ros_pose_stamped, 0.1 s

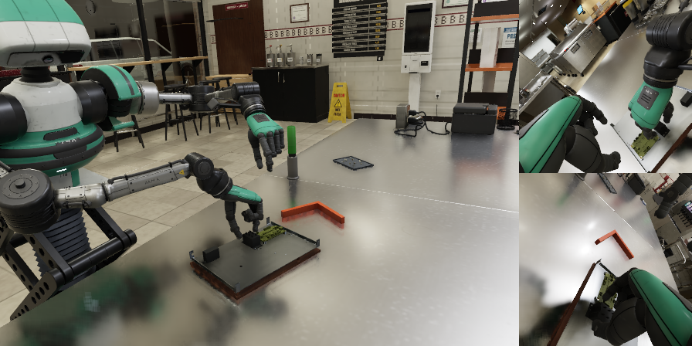R 550 164 49, 14 -4 -99, 34 94 1, 20, tips 15 22 124, 15 71 126, 7 44 72, -10 40 66, -22 39 60. L 559 251 194, 14 -10 -98, -81 57 -18, 31, tips 15 -15 124, 15 -78 125, 6 -44 74, -10 -41 66, -22 -39 59. Base. Camera 1040 -516 484, -52 79 -32, 85 53 -6
right_pose: {position: {x: 0.5501, y: 0.1636, z: 0.0486}, orientation: {x: 0.172, y: 0.982, z: -0.009, w: 0.075}}
right_gripper: {position: 0.0204}
right_thumb: {thumb_x: 0.0152, thumb_y: 0.0222, thumb_z: 0.1245}
right_index: {index_x: 0.0152, index_y: 0.0714, index_z: 0.1256}
right_middle: {middle_x: 0.0065, middle_y: 0.0439, middle_z: 0.0719}
right_ring: {ring_x: -0.0101, ring_y: 0.0399, ring_z: 0.0657}
right_little: {little_x: -0.0215, little_y: 0.0390, little_z: 0.0597}
left_pose: {position: {x: 0.5586, y: 0.2514, z: 0.1942}, orientation: {x: -0.460, y: 0.884, z: -0.078, w: 0.041}}
left_gripper: {position: 0.0310}
left_thumb: {thumb_x: 0.0147, thumb_y: -0.0151, thumb_z: 0.1240}
left_index: {index_x: 0.0154, index_y: -0.0784, index_z: 0.1252}
left_middle: {middle_x: 0.0063, middle_y: -0.0437, middle_z: 0.0744}
left_ring: {ring_x: -0.0098, ring_y: -0.0406, ring_z: 0.0660}
left_little: {little_x: -0.0216, little_y: -0.0390, little_z: 0.0593}
base: {forward: 0.0000, left: 0.0000, turn_left: 0.000}

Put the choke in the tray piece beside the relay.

right_pose: {position: {x: 0.5493, y: 0.1633, z: 0.0710}, orientation: {x: 0.172, y: 0.982, z: -0.009, w: 0.075}}
right_gripper: {position: 0.0207}
right_thumb: {thumb_x: 0.0148, thumb_y: 0.0219, thumb_z: 0.1245}
right_index: {index_x: 0.0151, index_y: 0.0707, index_z: 0.1255}
right_middle: {middle_x: 0.0065, middle_y: 0.0440, middle_z: 0.0732}
right_ring: {ring_x: -0.0101, ring_y: 0.0400, ring_z: 0.0655}
right_little: {little_x: -0.0215, little_y: 0.0390, little_z: 0.0598}
left_gripper: {position: 0.0309}
left_thumb: {thumb_x: 0.0146, thumb_y: -0.0152, thumb_z: 0.1240}
left_middle: {middle_x: 0.0063, middle_y: -0.0437, middle_z: 0.0745}
left_ring: {ring_x: -0.0096, ring_y: -0.0405, ring_z: 0.0651}
left_little: {little_x: -0.0215, little_y: -0.0389, little_z: 0.0593}
base: {forward: 0.0001, left: 0.0000, turn_left: 0.000}
